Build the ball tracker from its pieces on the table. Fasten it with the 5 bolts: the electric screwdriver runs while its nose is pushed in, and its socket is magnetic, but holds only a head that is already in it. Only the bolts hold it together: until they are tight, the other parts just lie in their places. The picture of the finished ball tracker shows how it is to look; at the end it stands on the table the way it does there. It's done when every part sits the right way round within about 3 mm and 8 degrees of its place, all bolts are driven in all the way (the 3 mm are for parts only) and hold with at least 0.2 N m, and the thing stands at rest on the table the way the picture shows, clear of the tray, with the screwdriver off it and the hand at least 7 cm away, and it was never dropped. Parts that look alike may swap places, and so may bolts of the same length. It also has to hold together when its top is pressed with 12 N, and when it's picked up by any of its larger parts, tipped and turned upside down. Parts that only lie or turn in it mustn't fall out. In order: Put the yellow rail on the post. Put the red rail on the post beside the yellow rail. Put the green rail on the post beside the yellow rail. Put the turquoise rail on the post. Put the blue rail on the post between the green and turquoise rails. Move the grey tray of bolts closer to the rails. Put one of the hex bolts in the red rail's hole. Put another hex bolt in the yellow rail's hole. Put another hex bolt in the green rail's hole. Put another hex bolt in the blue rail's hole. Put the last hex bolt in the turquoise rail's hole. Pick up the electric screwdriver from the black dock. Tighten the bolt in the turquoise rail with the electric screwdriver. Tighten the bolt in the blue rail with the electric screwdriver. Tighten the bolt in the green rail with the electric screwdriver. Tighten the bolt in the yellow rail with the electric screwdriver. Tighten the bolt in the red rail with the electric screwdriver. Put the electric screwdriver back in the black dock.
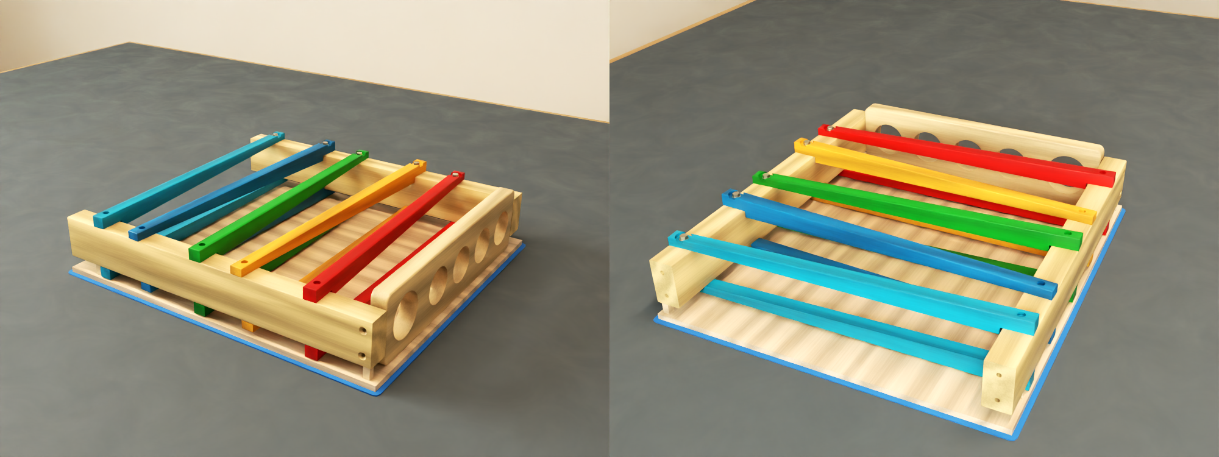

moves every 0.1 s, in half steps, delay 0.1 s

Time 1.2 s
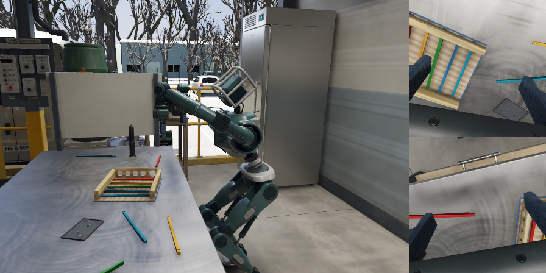C513 R468584698499600500524500403110e461564763 L453581590501600498521498402110e518558573

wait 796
B502502506
B505505520
B509509537
B512512552
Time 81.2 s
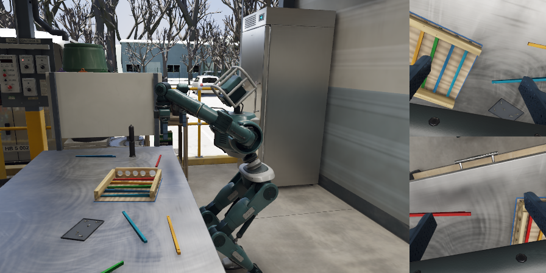C513 R467584693499600500528500404110e459564760 L456581585502600498525498403110e519558571

B515515562
B517518570
B517519572
B517518571
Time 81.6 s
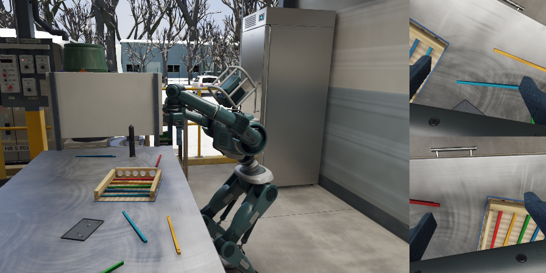C513 R463584668499600500545500411110e444564735 L472581560502600498542498409110e536558559

B515516565
B513513555
B510510541
B506506526
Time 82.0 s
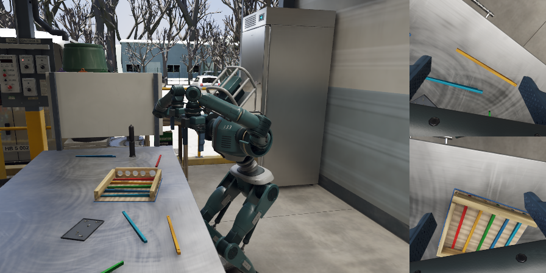C513 R465584644499600500560500420110e433564705 L493581539502600499558498418110e557558549

hold
hold
hold
hold
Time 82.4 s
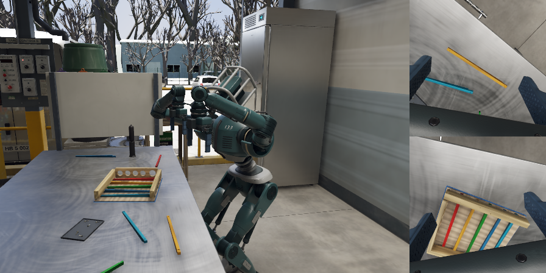C513 R465584641499600500562500422110e432564697 L496581537502600499560498420110e562558548

hold
hold
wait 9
L500502500
L496510500498496501500
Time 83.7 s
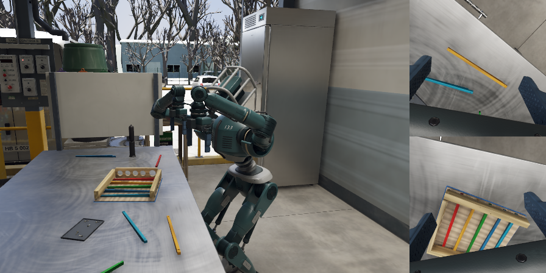C513 R465584641499600500562500422110e432564697 L496581536502600499560498420110e562558548

L493524499496492502460e506498499
L485546496495484503460e512496501
L480566494493478503460
L475582494490472503460
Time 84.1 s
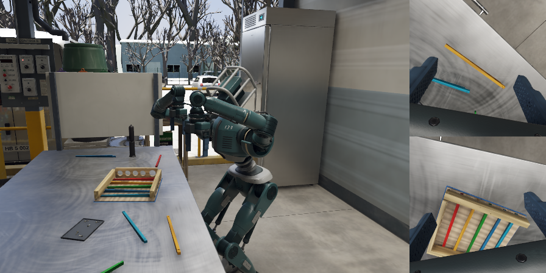C513 R465584641499600500562500422110e432565697 L494588536501600496566496425091e563558548

L472590493488470503460e499522489
L470592492487468504464
L470590492486466507500
L471584494486466507500
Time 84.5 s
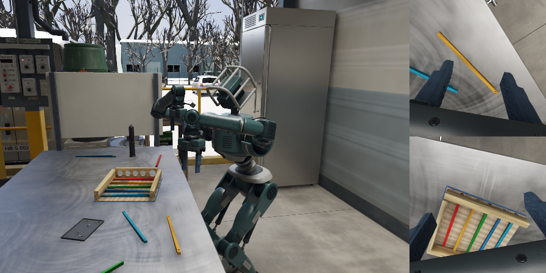C513 R465584641499600499562500422110e432564697 L489606535501599487581492442055e563562546

L471574494487466506500
L469568495487466504500
L466566494487466504500
L469562495487466504500
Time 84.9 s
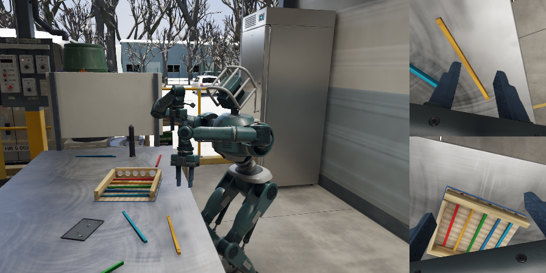C513 R465584641499600500562500422110e432564697 L482622534502597477593490465042e558567545

L471556494487466506500
L472548493486466507500
L471544494485466505500
L471538494485466505500
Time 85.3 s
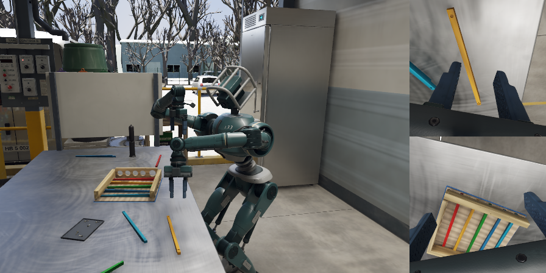C513 R465584641499600500562500422110e432564697 L476633532505595469599492490042e549571547

L471530494487468506500
L472526493487468506500
L475526494487470504500
L481532493490476503500
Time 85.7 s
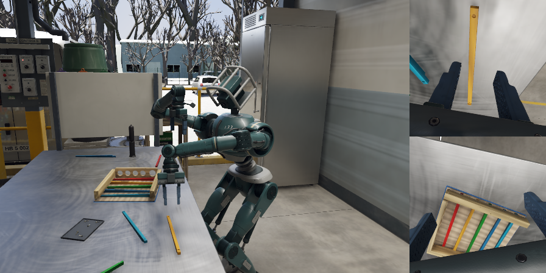C513 R465584641499600500562500422110e432564697 L470640531510592461599496515042e539574550

L488534493495484503500
L496540491496490502500
L498538492
L500530496
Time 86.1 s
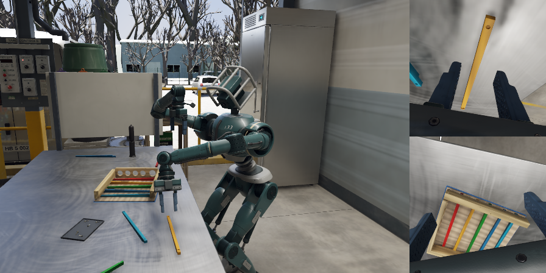C513 R465584641499600500562500422110e432564697 L468647530513590459597498526042e533578552

L499516498
L500508500
hold
hold
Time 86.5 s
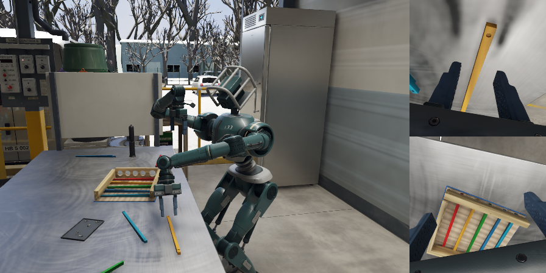C513 R465584641499600500562500422110e432564697 L468651529513590459597498526042e533580552

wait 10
L499504498
L501510497
L503516496
L503520496500500500488
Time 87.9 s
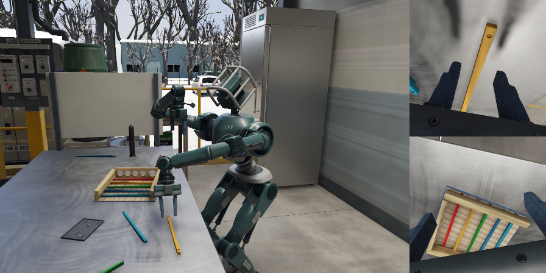C513 R465584641499600500562500422110e432564697 L468652529513590459597498526042e533581552

L501520497
L501520497
L500514500
L500508500
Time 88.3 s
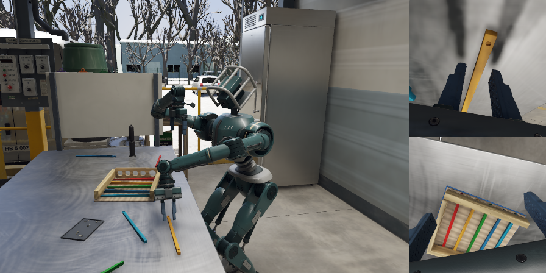C513 R465584641499600500562500422110e432564697 L468656528513590459597498526030e532583552

hold
hold
L500500500500500500470
hold
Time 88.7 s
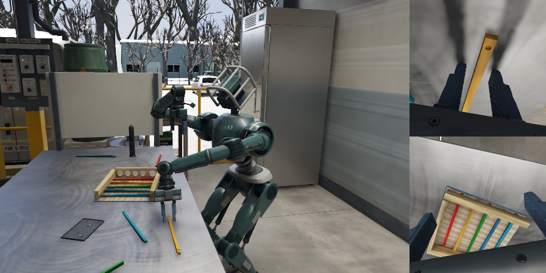C513 R465584641499600500562500422110e432564697 L468657528513590459597498526030e532583552

hold
hold
hold
hold
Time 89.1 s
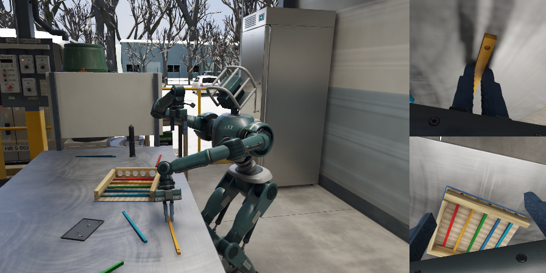C513 R465584641499600500562500422110e432564697 L468657528513590459597498526010e532583552

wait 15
R496500502 L500498500
R486498507497500504500e501490521 L500494500
R470496512492502506500e502480546 L500488500
R452492521487502511500e504476569 L500474500
R434490529485502514500e507478588 L498460501
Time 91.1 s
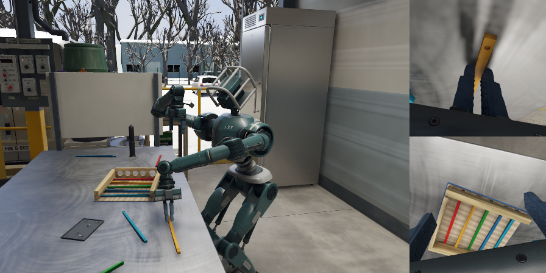C513 R462584642497600497562500421110e432562702 L469655528513590459597498526010e533583552

R416488538483502519500e515480604 L495454504502506499500
R405486543479502521500e521486612 L491454509502512499500
R405486546480500523500e520502601 L486466513503522501500
R405486546483500524500 L482480518504530500500
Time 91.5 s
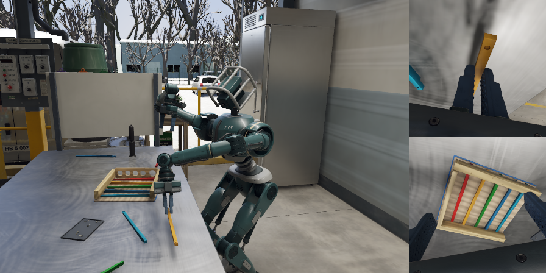C513 R446582649485598485561497421110e434559723 L468647529511591459598497522010e534579552

R401488548485500525500 L480492518506534499500
R400488546486500527500 L479496521506534499500
R414490542489500523500 L476494525505536502500
R432490533492500520500 L475492532505538502500
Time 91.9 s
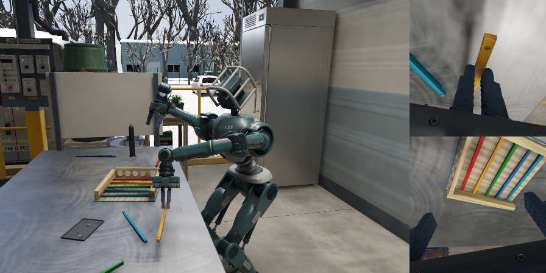C513 R425579659468591473562498421110e437565739 L463644533502592461600497499010e535577551

R453492523494500514500 L473488540504538500500
R470492517496500511500 L472484549504538500500
R486496509 L471480554503538501500
R496498502 L471478556503538501500
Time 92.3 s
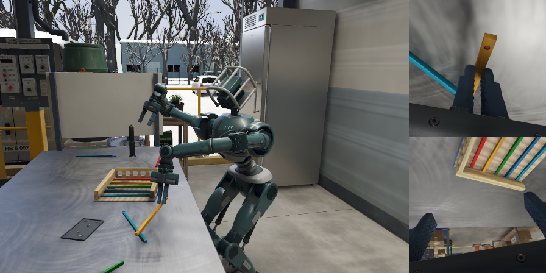C513 R415577664459586469562501422110e438569745 L457641541491593465596498471010e536576551

L469474559503538501500
L467474565503538501500
L468478571501540502500
L470480576501540502500
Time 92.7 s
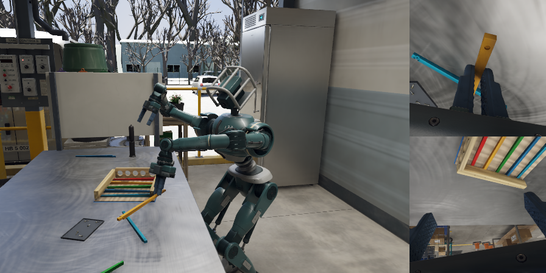C513 R414577665458585469562501422110e438569745 L451636553482594470584499446010e534574553

L472480580501540502500e479486517
L470480585499538503500
L471482583499538503500
L474486584499538503500
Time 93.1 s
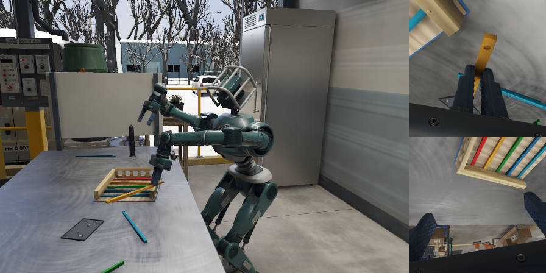C513 R414577665458585469562502422110e438569745 L444632569473593477565500424010e529571556

L471488587499538503500
L469490593499538503500
L468494600499536503500
L470498603497536504500
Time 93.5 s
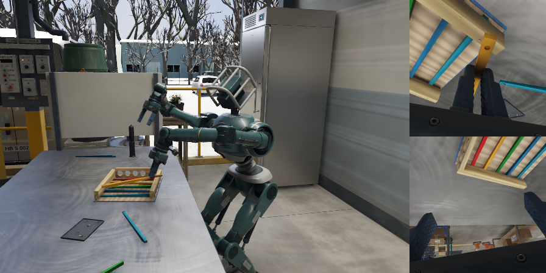C513 R414577665458585469562501422110e438569745 L437629587466593485542500409010e523571561

L471496605497536504500
L472494602497534504500
L474498599497532504500
L477508591497530504500
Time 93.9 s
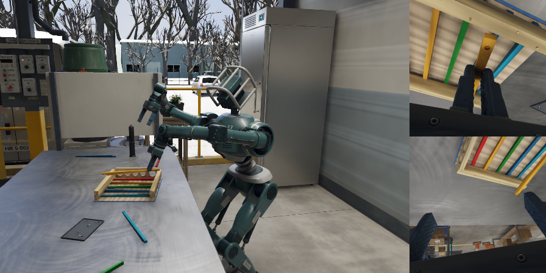C513 R414577665458585469562502422110e438569745 L430629609461592492517499402010e514572571

L483522570499524503500
L489536547499516503500
L497542521
L501538506
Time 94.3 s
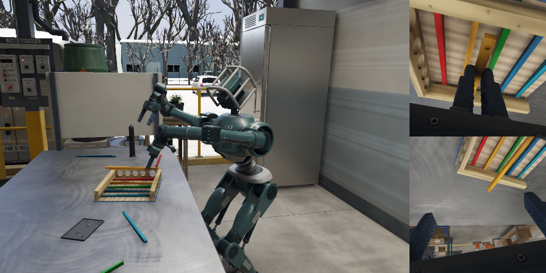C513 R414577665458585469562501422110e438569745 L426633624459591498500497400010e508575578

L502530499
L501520497
hold
L500502500
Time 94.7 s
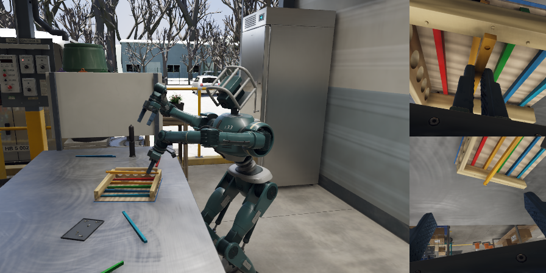C513 R414577665458585469562501422110e438569745 L426639625458591498499497400010e507578578

hold
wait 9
L499504498500502500500
L499510498
L502514499502502499500
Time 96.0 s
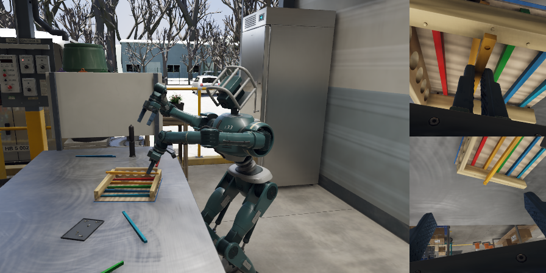C513 R414577665458585469562501422110e438569745 L426640625458591498499497400010e507578578

L503514501503500496500
L502510499
L500508500
hold
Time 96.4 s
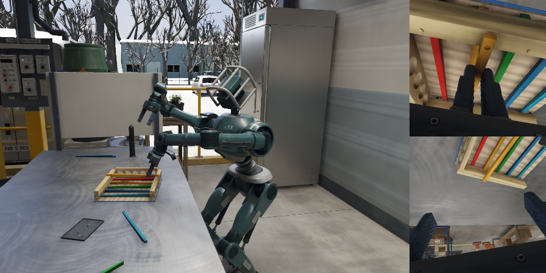C513 R414577665458585469562501422110e438569745 L427642625460592499498499400010e507580578

L502504499
hold
hold
L500502500
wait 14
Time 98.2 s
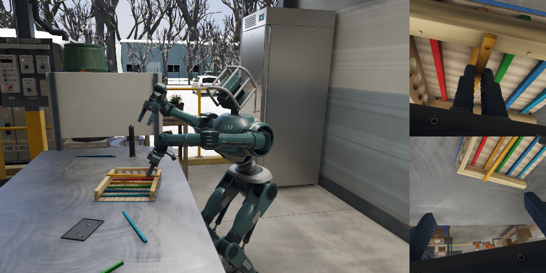C513 R414577665458585469562501422110e438569745 L427643625459591499498499400010e507580578

L500502500
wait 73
L500502500500502500514
hold
R499504503499502498500 L500498500500500500500
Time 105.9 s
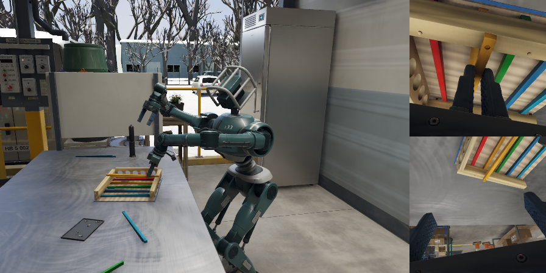C513 R414577665458585469562501422110e438569745 L427643625460591499498499400014e507580578

R503508510497504495500 L500492500
R505518524495506489460 L500482500
R507530543491510482460 L500470500
R509542556488514475460 L504460494500498500500
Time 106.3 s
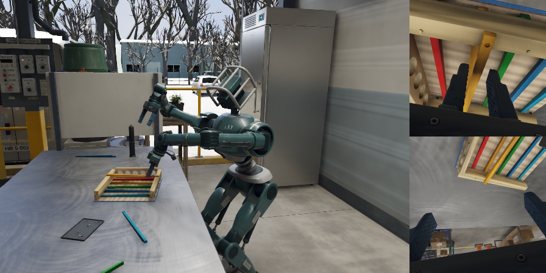C513 R414579667461586468560498420108e439571748 L427642625460591500498499400024e507579578

R511548564486516471460 L509456482500496500500e515468486
R511550564483518470460 L520460464499492503500
R509550565485520469462 L530468443499486503500
R508546563488522470500 L540476427499482503500
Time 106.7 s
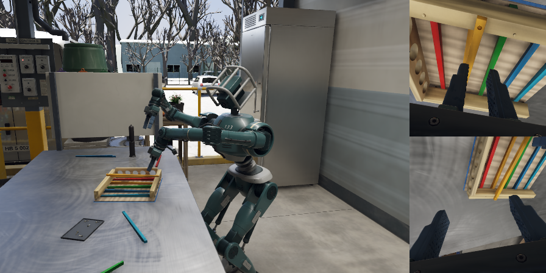C513 R416589680474589463548479415072e446580761 L429633621459591498501498400024e510574575

R506542559491524471500 L547480413499478503500
R507540556491526473500 L551482409497476504500
R505540553491528473500 L552482410499478503500
R505540553494530474500e540530527 L552484415499478503500
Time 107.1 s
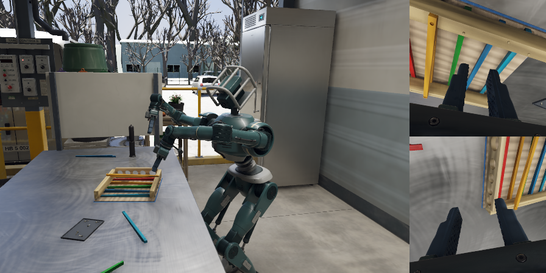C513 R418598692486590459527464411043e456587770 L438628604457590491516498401024e522569563

R503538552494530474500 L550486414499478503500e566488457
R503536552494530474500 L550486414496478502500
R505534551494530474500e538522519 L552484410497478504500
R506534550497530475500 L553486408499476503500
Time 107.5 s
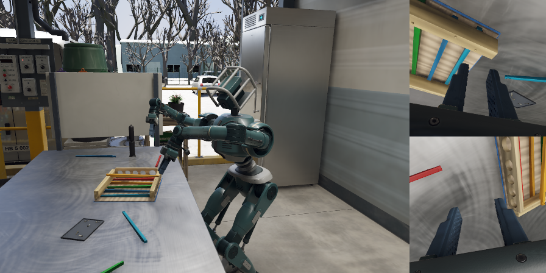C513 R419606703494590457500456410043e465593776 L449625586457589483531497405024e536567554

R505532551499532479500 L549484408499476503500
R504536554502534481500 L546484411499478503500
R503534552505534482500 L549484412497478504500
R503532547507534481500 L549486418496480502500
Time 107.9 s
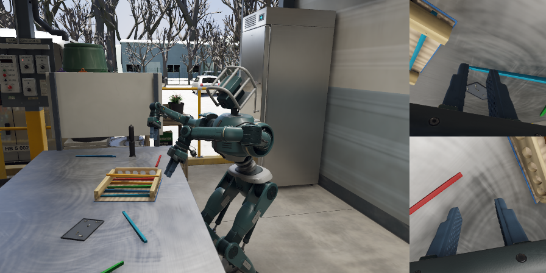C513 R420613714498590456472457414043e473597780 L460622567458587476547498412024e551567547

R502530546507536481500 L544488425498482501500
R501532548507536483500 L536492441499484503500
R504532549506536484500e529510508 L525496459499488503500
R505534551506536484500 L512498479e515496499
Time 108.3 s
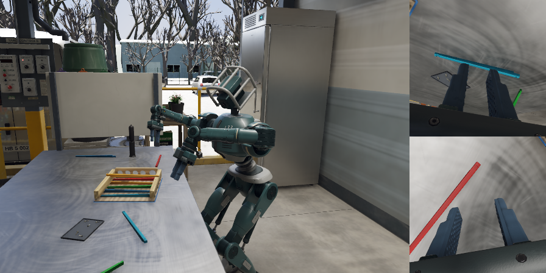C513 R421620724499592460446466423043e479598782 L470619552460586469558498419024e563569544

R504534549507536483500e525506506
R505532547511534486500 L500498500
R502534546513534489500
R502534546515534490500
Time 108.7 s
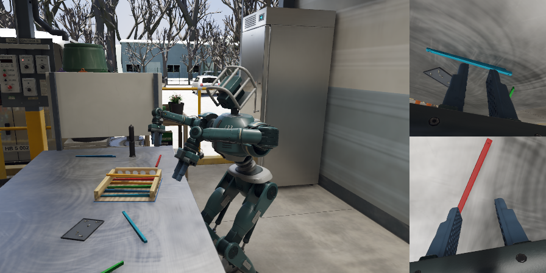C513 R422627734500594465425478438043e485599784 L472619549460586468560498420024e566568544

R502534550518536491500 L500500500
R502532550520536495500
R501532548520534495500e517500503
R500534547520534495500
